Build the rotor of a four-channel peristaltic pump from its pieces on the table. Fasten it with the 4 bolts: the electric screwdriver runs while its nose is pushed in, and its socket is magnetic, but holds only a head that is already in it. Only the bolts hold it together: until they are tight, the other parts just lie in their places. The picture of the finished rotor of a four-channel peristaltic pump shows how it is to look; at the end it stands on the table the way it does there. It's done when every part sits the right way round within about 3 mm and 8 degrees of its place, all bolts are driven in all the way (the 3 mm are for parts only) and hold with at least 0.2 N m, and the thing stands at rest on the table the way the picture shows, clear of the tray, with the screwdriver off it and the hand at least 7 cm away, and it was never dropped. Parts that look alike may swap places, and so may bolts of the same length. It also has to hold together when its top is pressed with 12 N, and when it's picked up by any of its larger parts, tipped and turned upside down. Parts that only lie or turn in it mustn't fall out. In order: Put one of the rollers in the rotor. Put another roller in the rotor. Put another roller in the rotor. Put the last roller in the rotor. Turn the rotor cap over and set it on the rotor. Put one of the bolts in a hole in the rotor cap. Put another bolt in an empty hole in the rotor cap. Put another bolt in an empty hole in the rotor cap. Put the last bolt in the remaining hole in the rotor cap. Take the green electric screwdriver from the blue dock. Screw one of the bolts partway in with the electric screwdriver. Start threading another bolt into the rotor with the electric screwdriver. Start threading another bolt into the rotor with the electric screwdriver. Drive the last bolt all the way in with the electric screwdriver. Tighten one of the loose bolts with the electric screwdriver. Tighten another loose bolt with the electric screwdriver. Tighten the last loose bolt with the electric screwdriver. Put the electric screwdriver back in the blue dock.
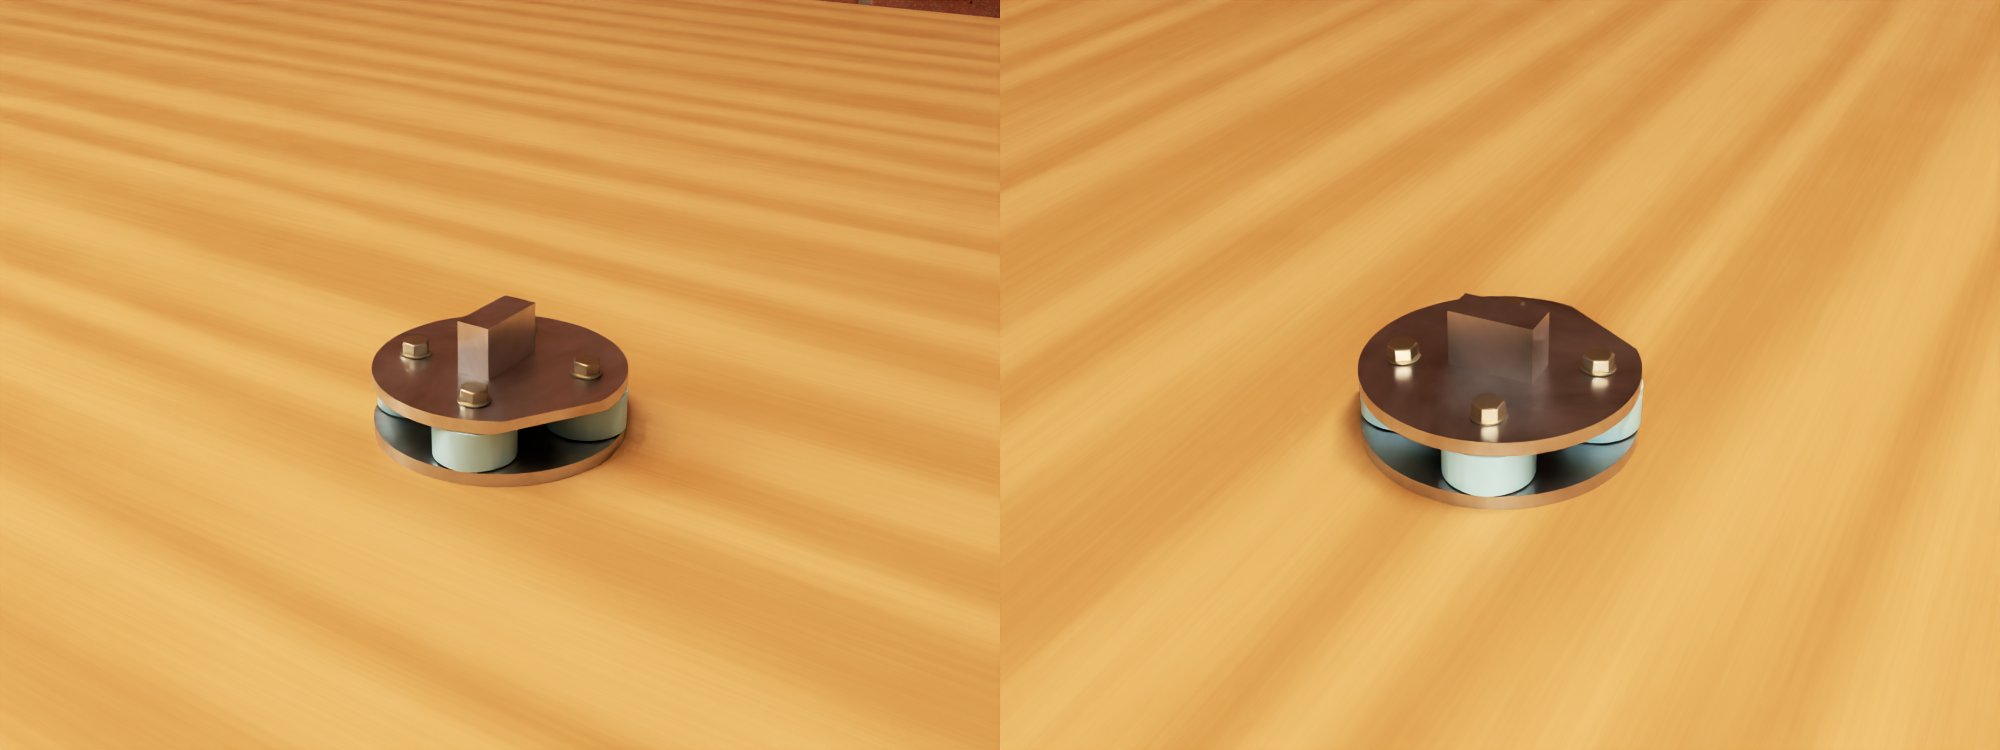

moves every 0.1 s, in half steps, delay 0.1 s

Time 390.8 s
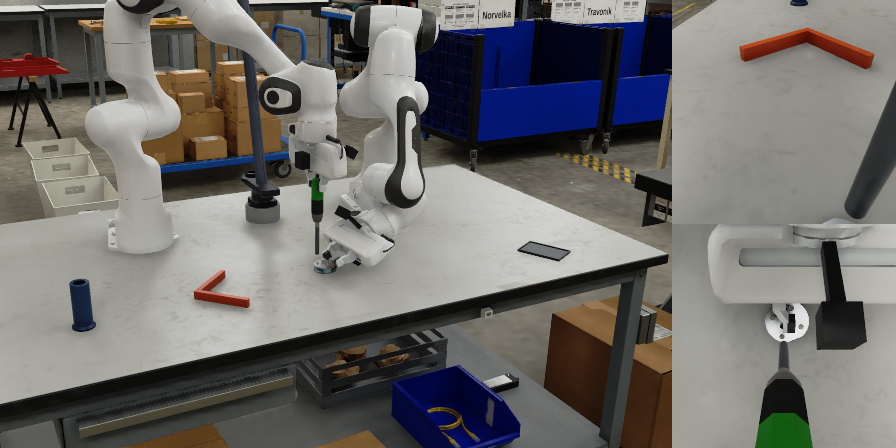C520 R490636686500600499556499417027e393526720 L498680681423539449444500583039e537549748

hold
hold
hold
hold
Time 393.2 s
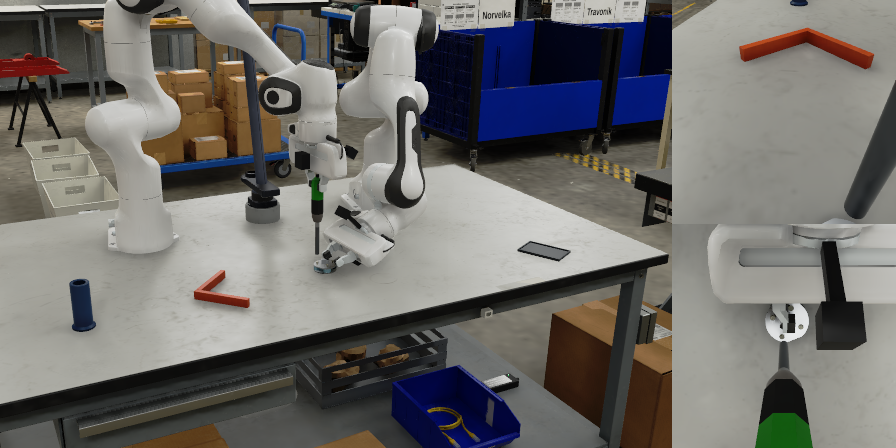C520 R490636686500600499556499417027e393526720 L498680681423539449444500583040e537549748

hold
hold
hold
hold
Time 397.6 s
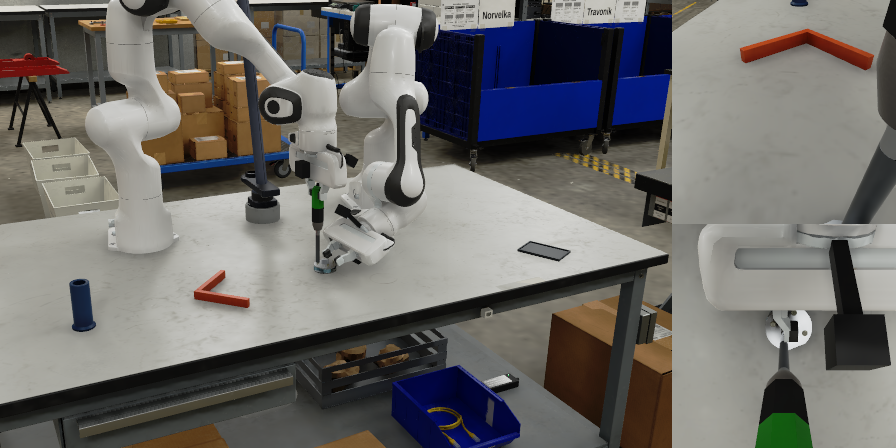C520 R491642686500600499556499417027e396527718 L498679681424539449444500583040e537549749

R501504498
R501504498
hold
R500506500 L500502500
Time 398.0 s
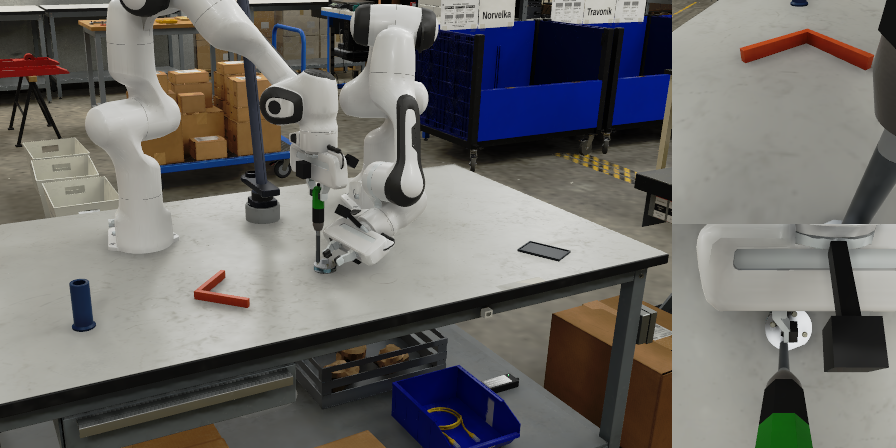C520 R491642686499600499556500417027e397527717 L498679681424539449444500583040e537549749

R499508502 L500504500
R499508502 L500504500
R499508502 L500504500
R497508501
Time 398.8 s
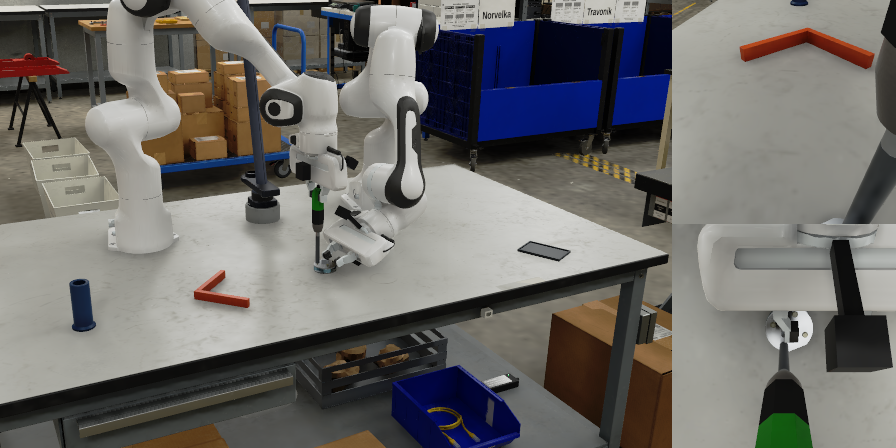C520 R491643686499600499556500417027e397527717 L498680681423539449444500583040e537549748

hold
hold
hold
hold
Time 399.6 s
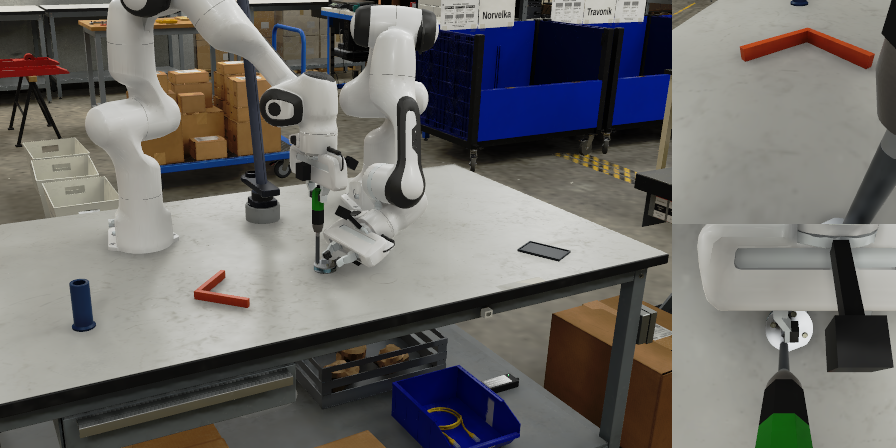C520 R491643686499600499556500417027e397527717 L498680681423539449444500583040e537549748

hold
hold
hold
hold
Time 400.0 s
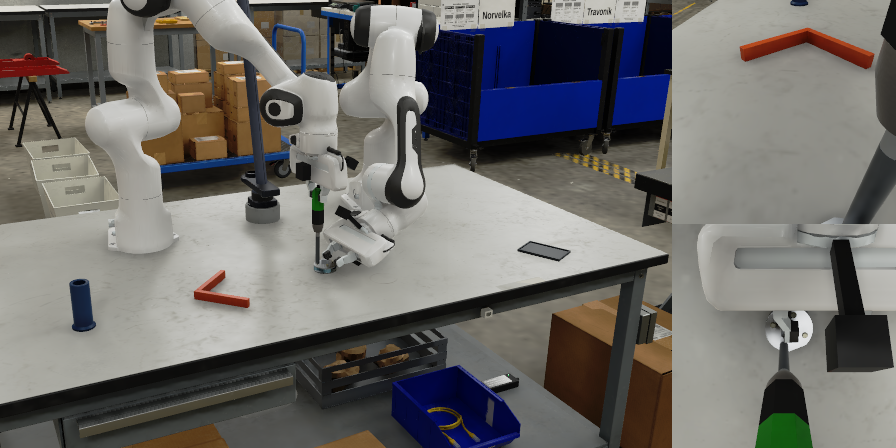C520 R491643686499600499556500417027e397527717 L498680681423539449444500583040e537549748

L500504500
hold
hold
hold
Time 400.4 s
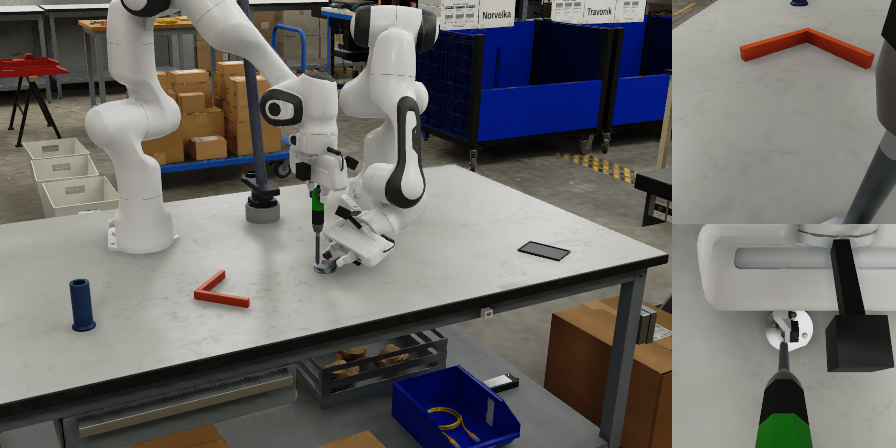C520 R491643686499600499556500417027e397527717 L498680680423539449444500583040e537549748

hold
hold
hold
hold
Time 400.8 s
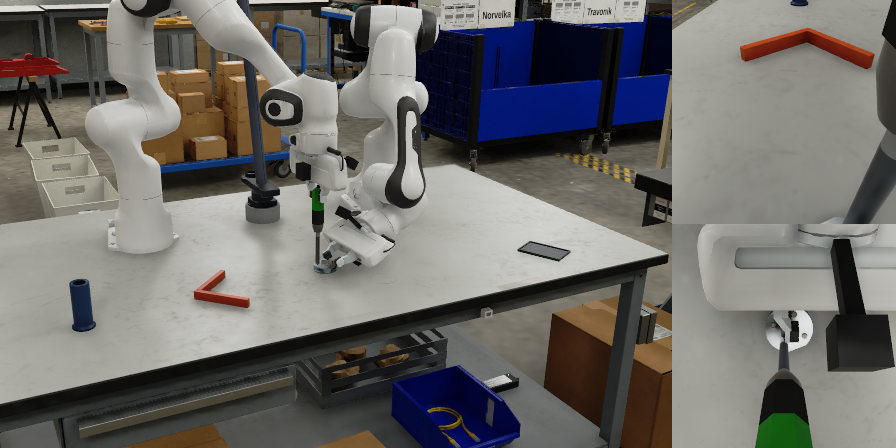C520 R491643686499600499556500417027e397527717 L499680681423539449444500583040e537549748

hold
hold
hold
hold
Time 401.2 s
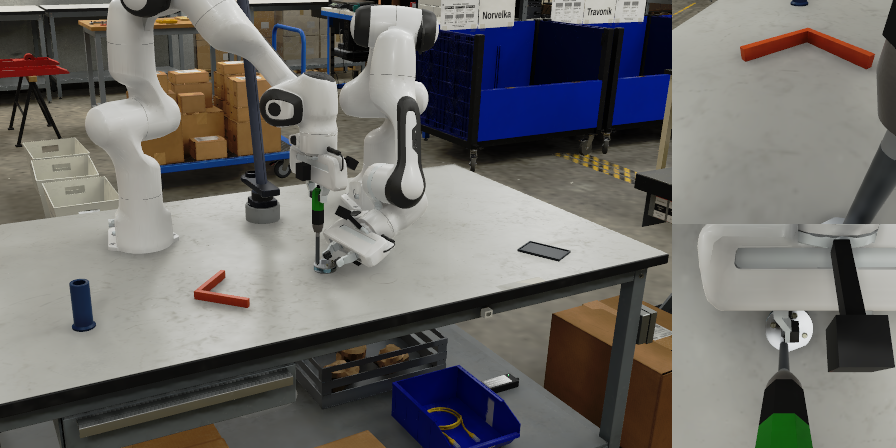C520 R491643686499600499556500417027e397527717 L499680680423539449444500583040e537549748

hold
hold
hold
hold
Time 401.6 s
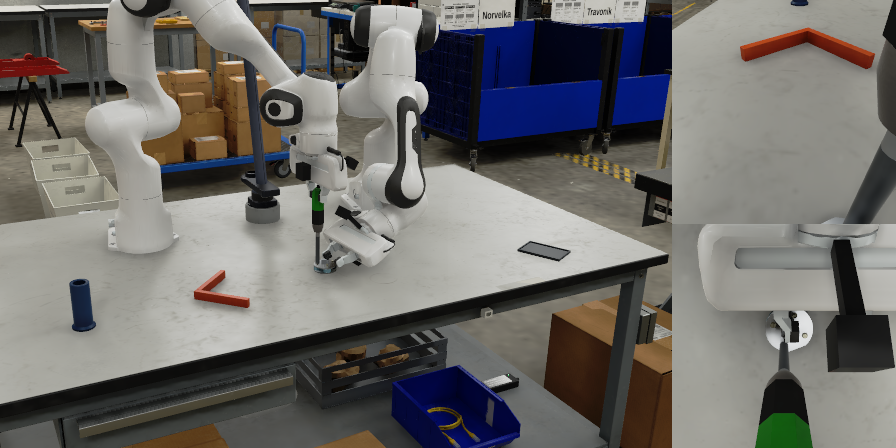C520 R491643686499600499556500417027e397527717 L499680680423539449444500583040e537549748

hold
hold
hold
hold
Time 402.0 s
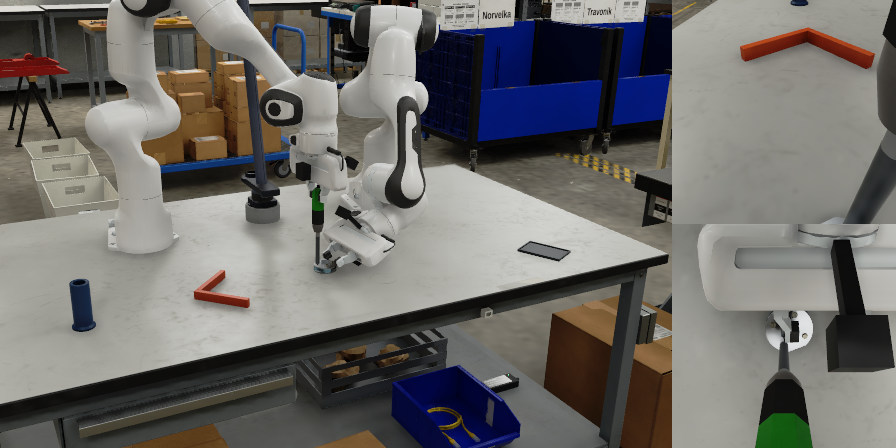C520 R491643686499600499556500417027e397527717 L499680680423539449444500583040e537549748

hold
hold
hold
hold
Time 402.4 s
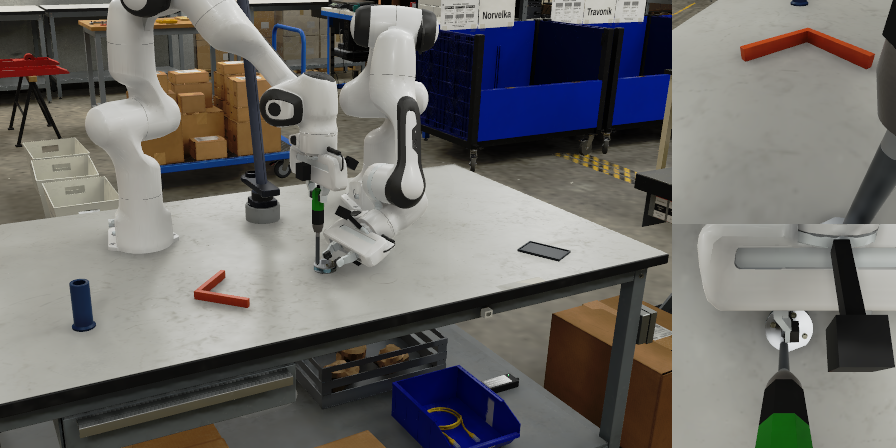C520 R491643686499600499556500417027e397527717 L499680680423539449444500583040e537549748

hold
hold
hold
hold
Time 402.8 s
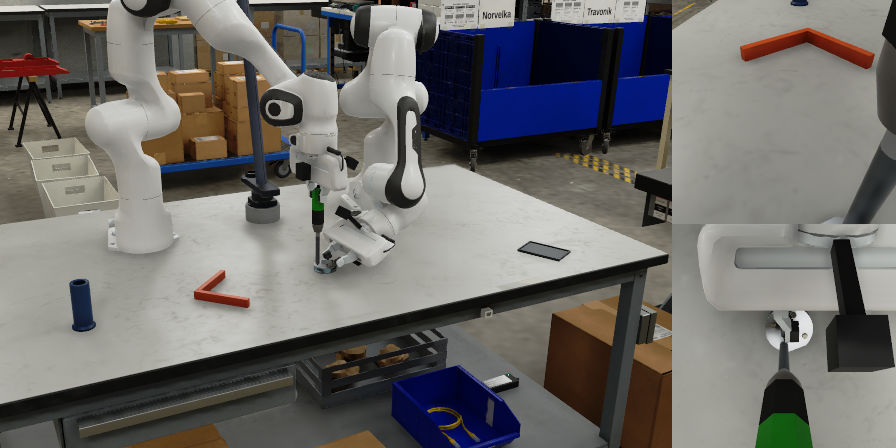C520 R491643686499600499556500417027e397527717 L499680680423539449444500583040e537549748

hold
hold
hold
hold
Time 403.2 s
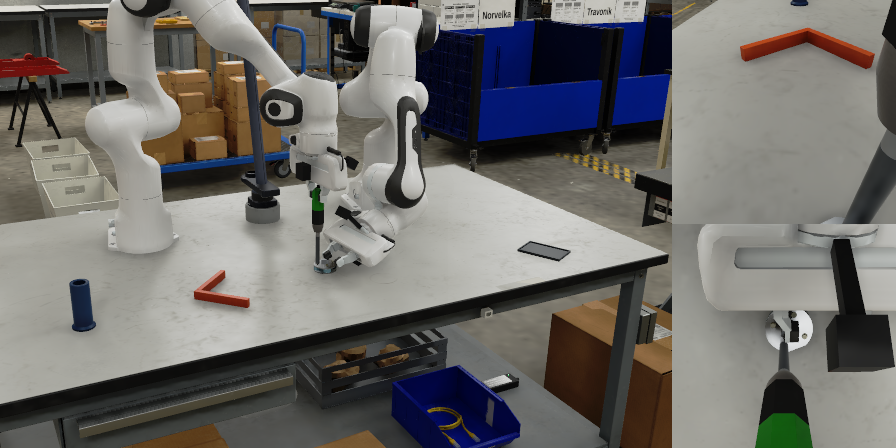C520 R491643686499600499556500417027e397527717 L499680680423539449444500583040e537549748

hold
hold
hold
hold
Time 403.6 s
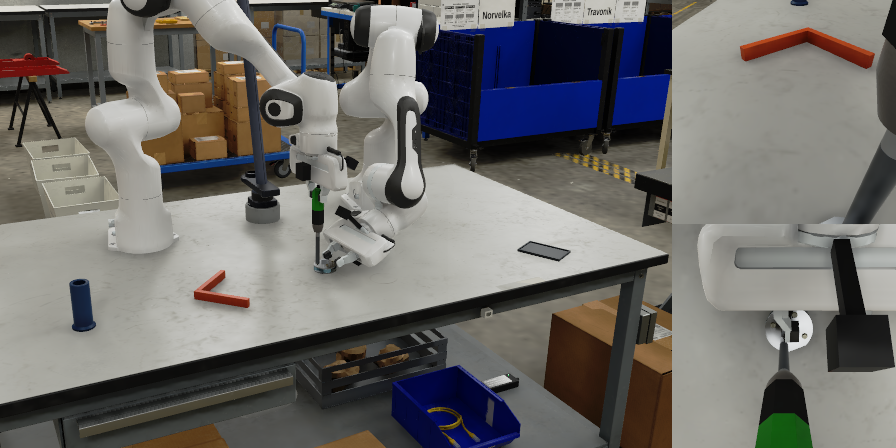C520 R491643686499600499556500417027e397527717 L499680680423539449444500583040e537549748

hold
hold
hold
hold
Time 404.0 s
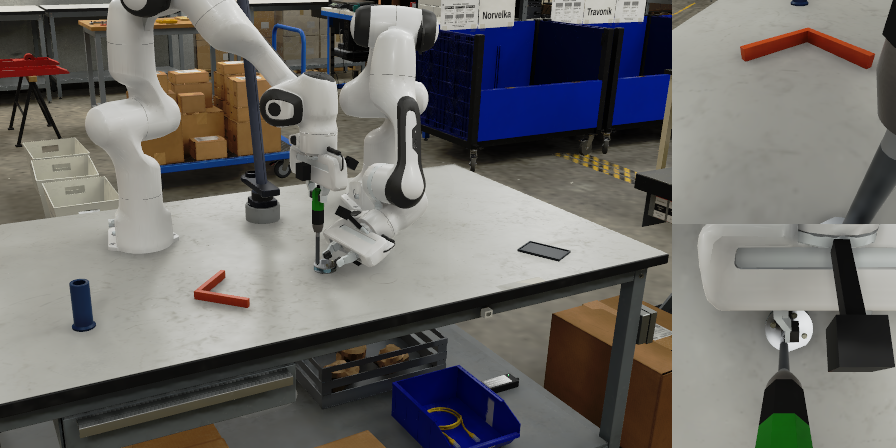C520 R491643686499600499556500417027e397527717 L499680680423539449444500583040e537549748

hold
hold
hold
hold
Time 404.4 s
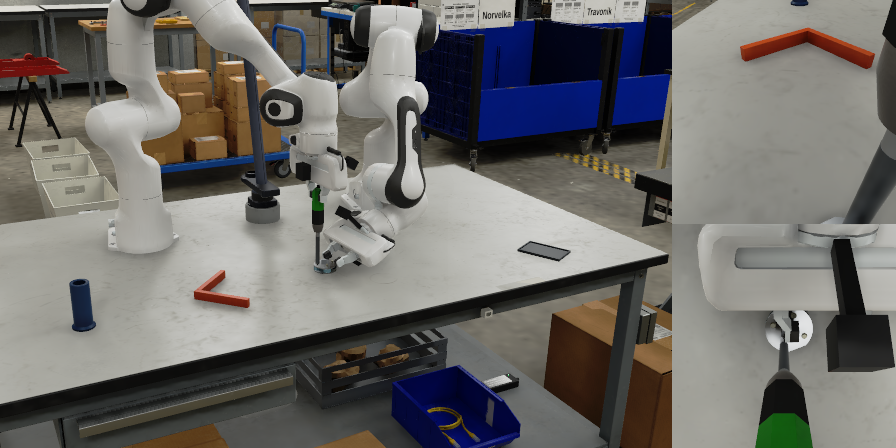C520 R491643686499600499556499417027e397527717 L499680680423539449444500583040e537549748

hold
R500498500
R500484500
R499472497
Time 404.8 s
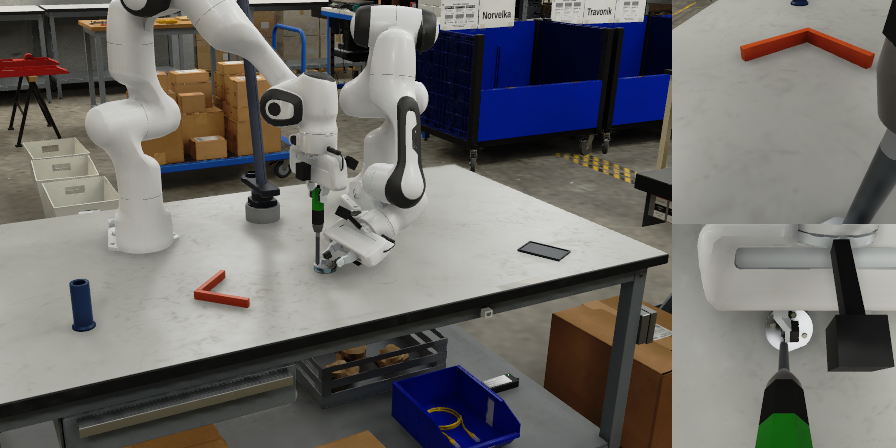C520 R491643686499600499556499417027e397527717 L499680680423539449444500583040e537549748

R500464493500496500500
R500470486502492501500
R500482478502484501500
R501488474500476500500
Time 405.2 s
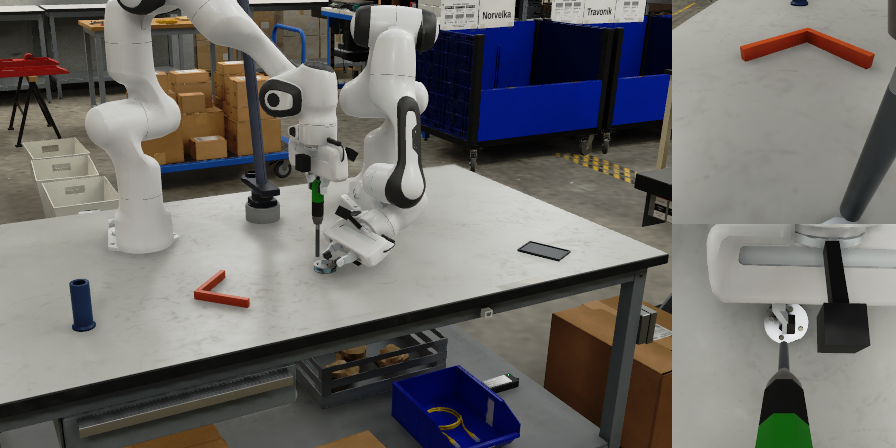C520 R491637685499600499558500419027e394526719 L499680681423539449444500583040e537549748

R502492472500472500500
R501492474500470500500 L500498500
R499494473500472500500 L500482500
R500494476498476499500 L497470505500498500500
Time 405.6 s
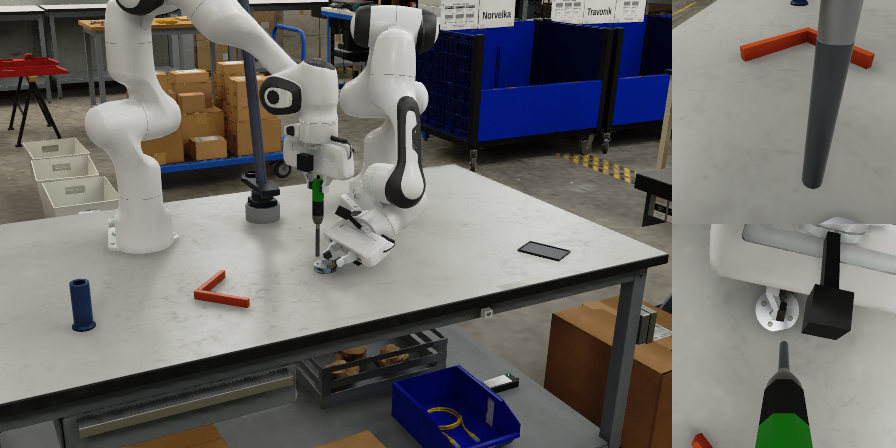C520 R491635679499600500574500432027e395526717 L499680681423539449444500583040e537549748

R500496478500484500500 L490472510500492500500
R502496487500490500500 L482484519500484500500
L475492522498476499500
L474496524497470501500
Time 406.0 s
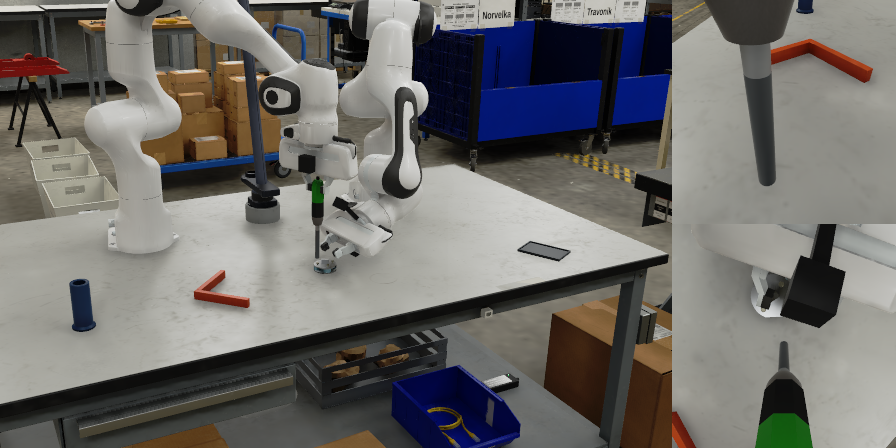C520 R491634675499600499582500443027e395527716 L497674683427539444439500580040e535545753

R500498500 L474500524498466503500
L478502526497468505500
L477502523495474504500
R500498500500498500500 L479504520495482504500
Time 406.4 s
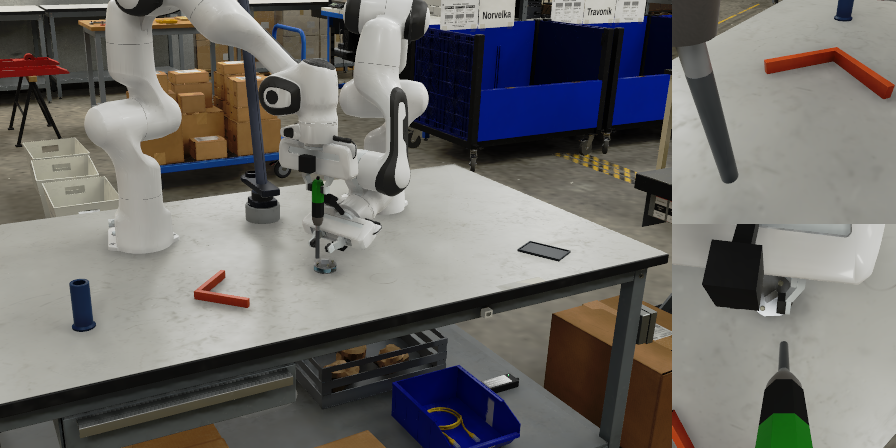C520 R491634674500600499582500443027e395527716 L491674688441537428422500563040e532542755

L483508515498492503500
L490508510499496502500
hold
L498502503
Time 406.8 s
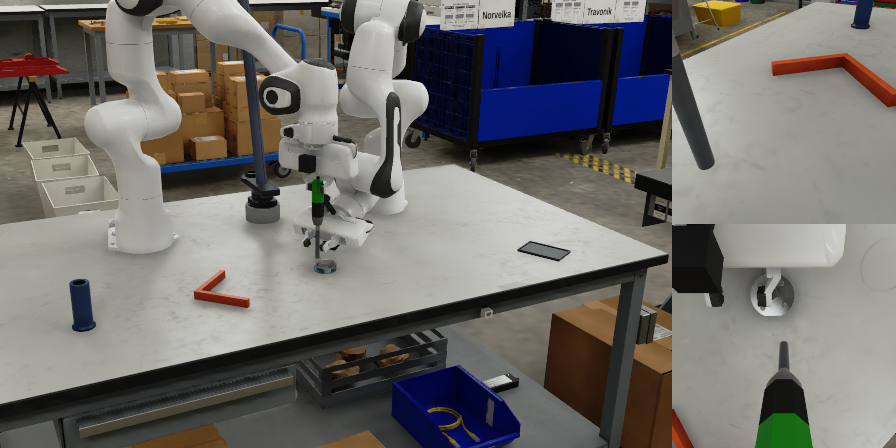C520 R491634674500600499583500444027e395527716 L488675691448534422417500556040e530543754

hold
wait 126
R502498504 L501502498
R510500514 L499510497
R518502524 L498516496500498500500
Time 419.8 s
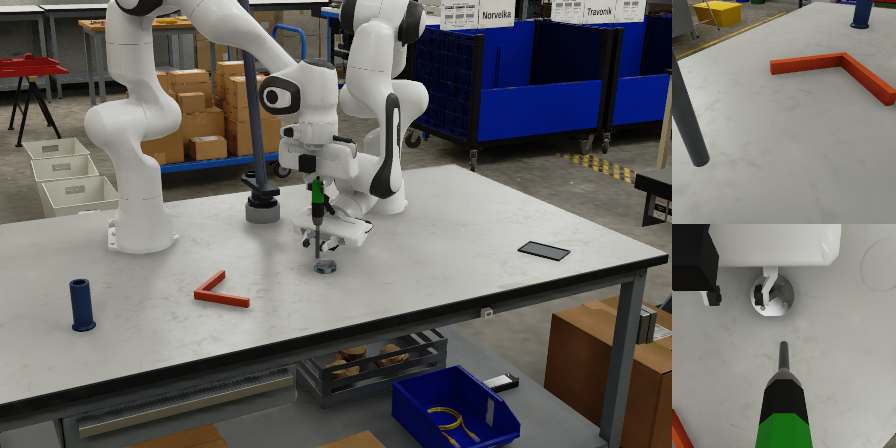C520 R491634675500600499583500444027e395527716 L487676691448534422417500556040e530544754

R522504532500498500500 L497516498
R520504531 L498510499
R516506523 L500506500
R511506512
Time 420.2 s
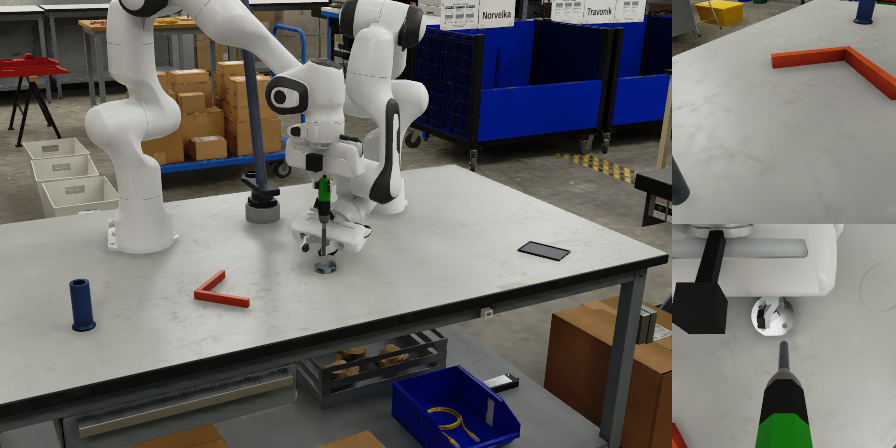C520 R495635681500600499583500445027e397527716 L487679691448534422416500555040e529546752

R506502506
hold
hold
hold
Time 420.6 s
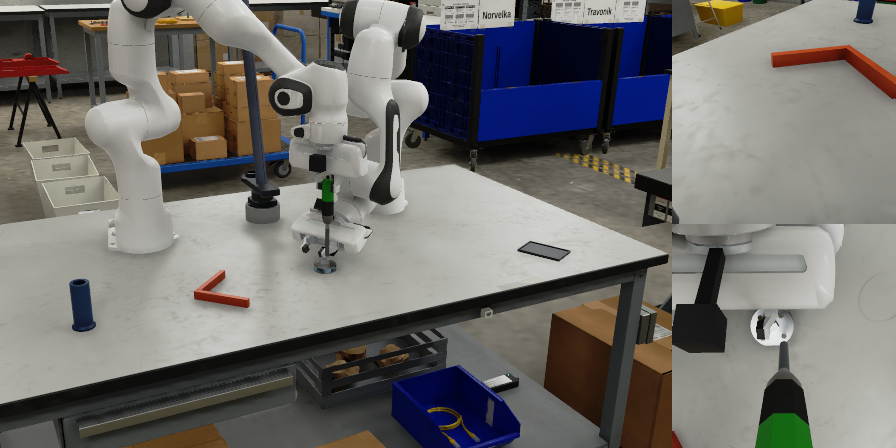C520 R497636682500600499583500445027e398527716 L487679691448534422417500555040e529546751

hold
hold
hold
hold
hold
hold
hold
hold
hold
R500500500
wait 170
R502502501
R502510504
R504516505
R503518502
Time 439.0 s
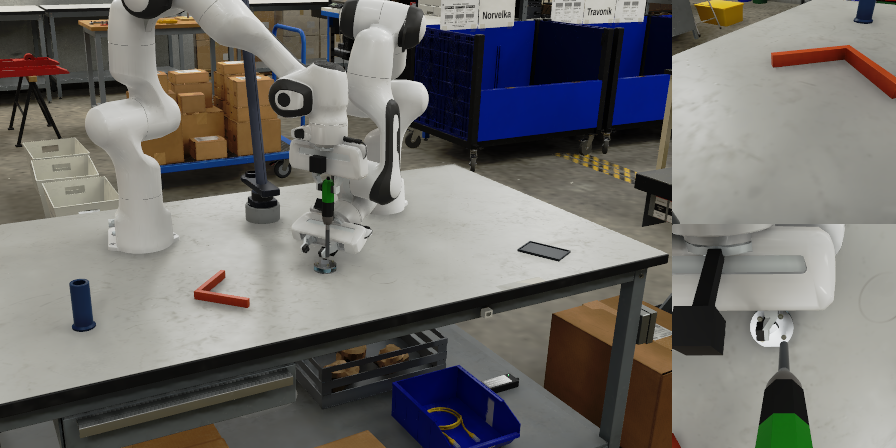C520 R497637683500600499583500445027e399528715 L487679691448534422417500555040e529546751

R502514501
R500510500
R500506500
R498504499
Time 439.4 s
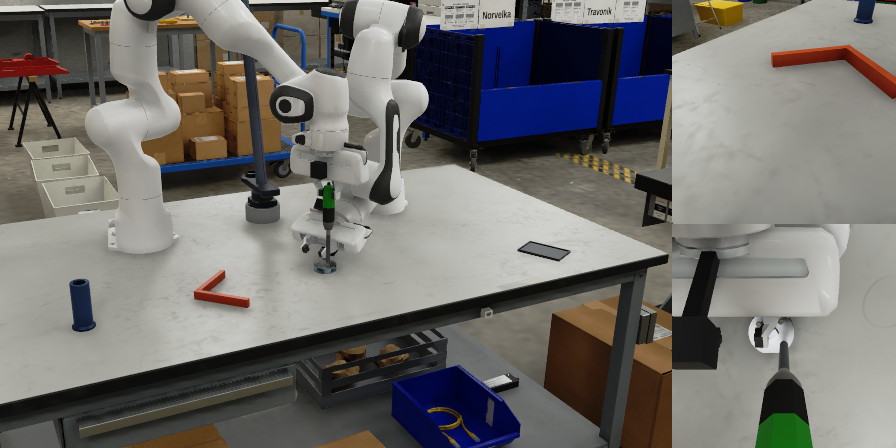C520 R497641683500600499583500445027e400528714 L487679691448534422417500555040e529546751

R500504500
R500504500
R500504500
hold
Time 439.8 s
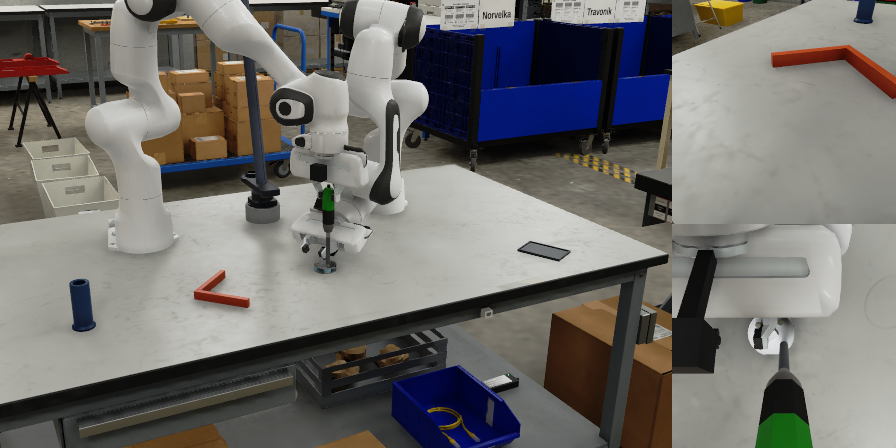C520 R497642683500600499583500445027e401529713 L487679691448534422417500555040e529546751

R498502499
R497502498
R497502498
R498502496500500500500
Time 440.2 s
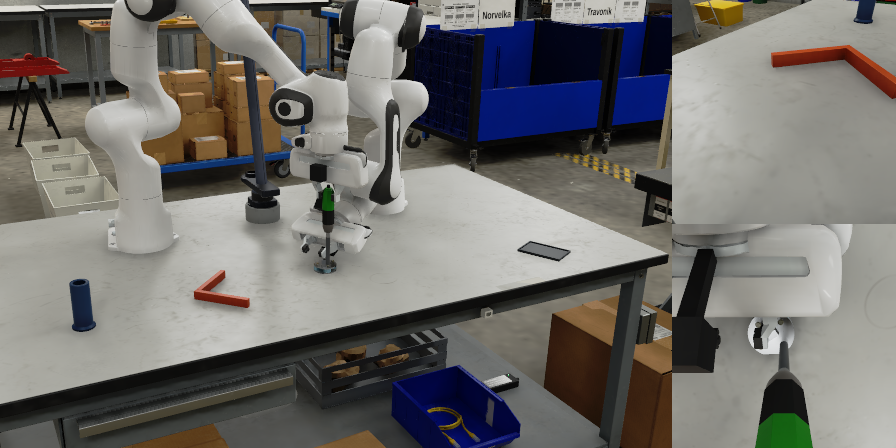C520 R497642683500600500583500445027e401529713 L487679691448534422417500555040e529546751

hold
hold
R498504499
R499506502 L500502500
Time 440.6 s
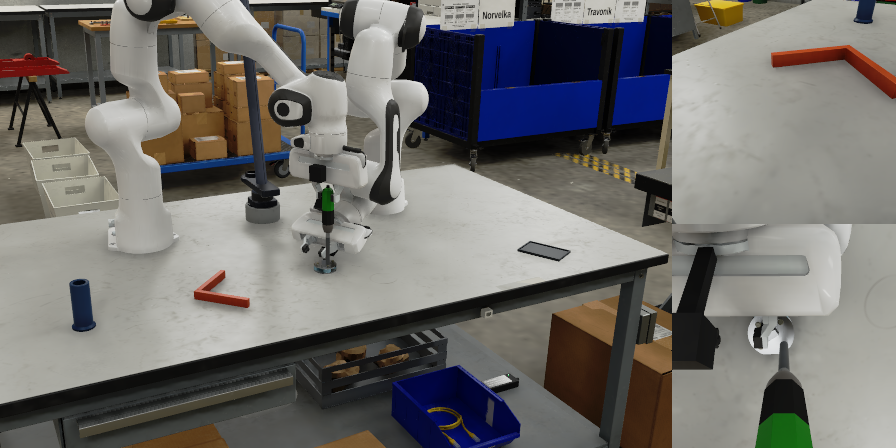C520 R497642682500600500583500445027e401529713 L487679691448534422417500555040e529546751

R499508502 L500504500
R499508502 L500504500
L500504500
R500508500
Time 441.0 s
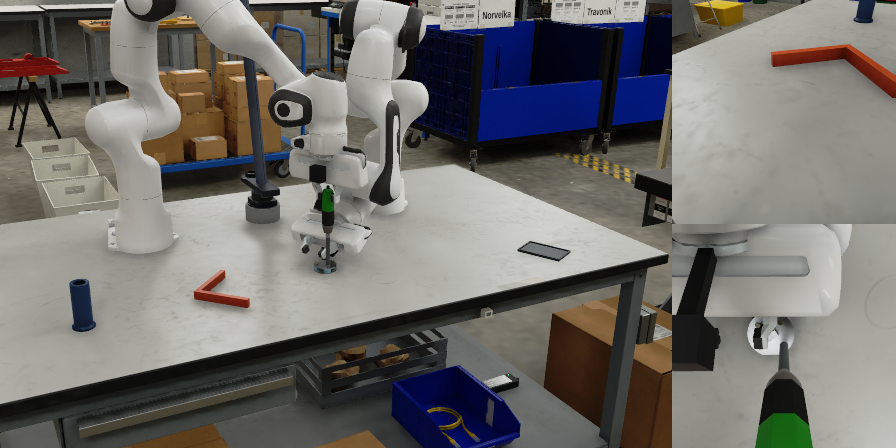C520 R497642683500600500583500445027e401529713 L487680691448534421417500555040e529547751

R500510500 L500506500
hold
hold
hold
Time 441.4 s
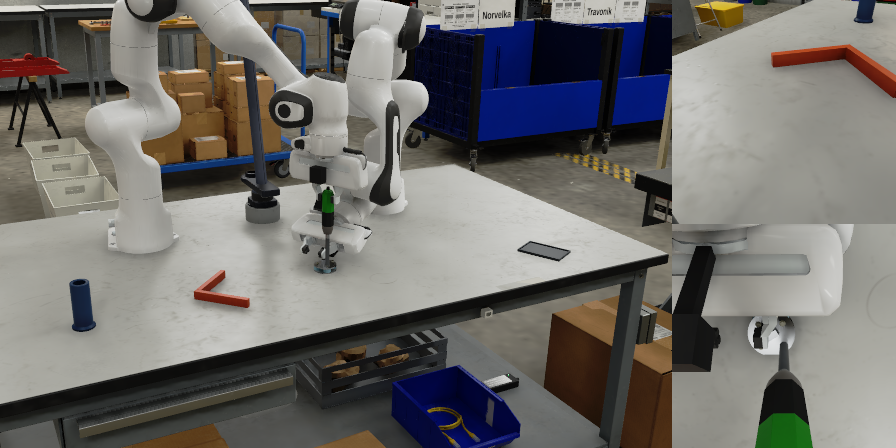C520 R497643682500600500583500445027e401529713 L487680691448534421417501555040e529547751

hold
hold
hold
hold
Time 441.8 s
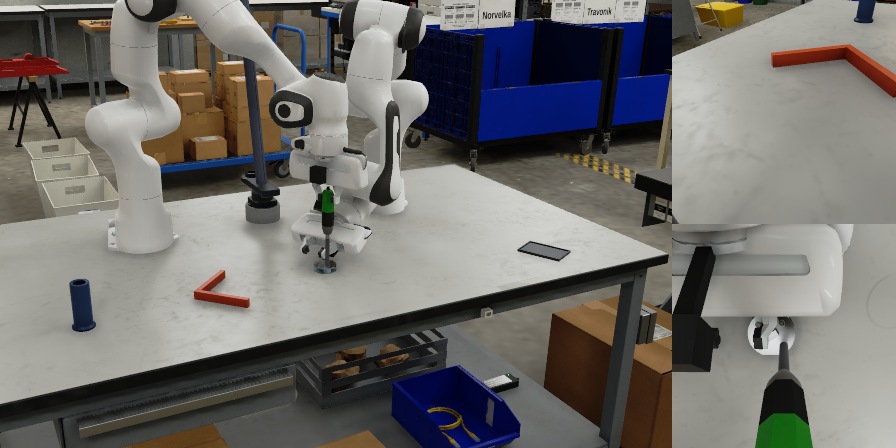C520 R497643682500600500583500445027e401529713 L487680691448534421417501555040e529547751

hold
R499504502
hold
hold
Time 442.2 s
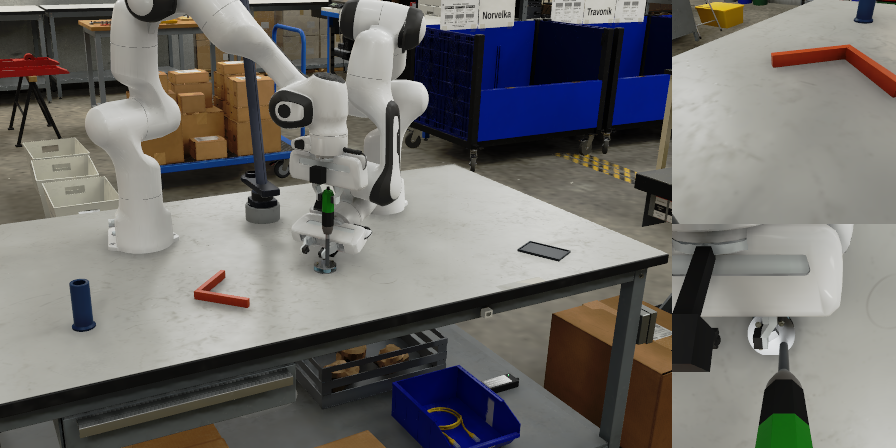C520 R497643683500600500583500445027e401529713 L487680691448534421417501555040e529547751

hold
hold
hold
hold
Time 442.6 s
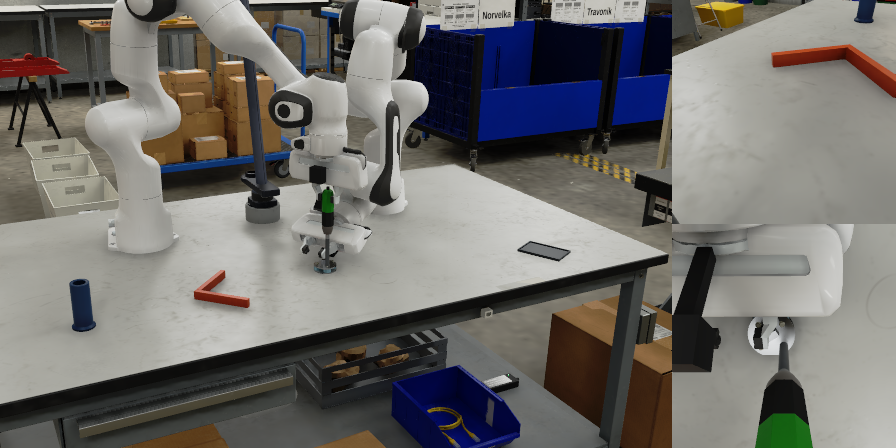C520 R497643683500600500583500445027e401529713 L487680691449534421416501555040e529547751

hold
hold
hold
hold
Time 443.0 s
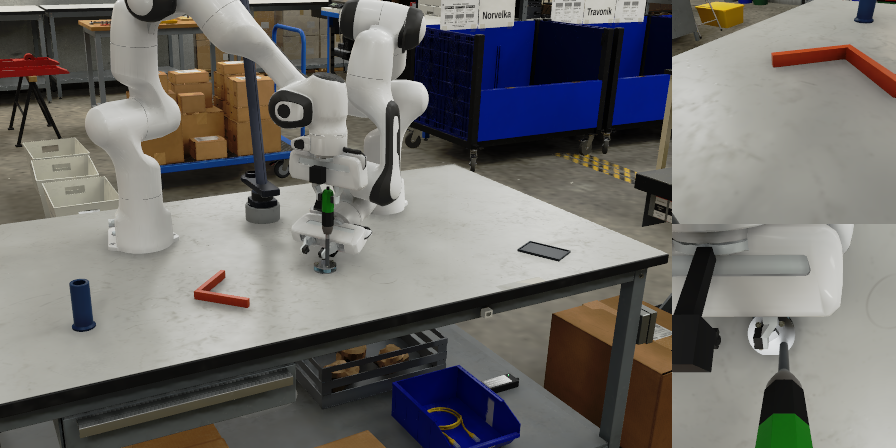C520 R497643683500600500583500445027e401529713 L487680691449534421416501555040e529547751

hold
hold
hold
hold
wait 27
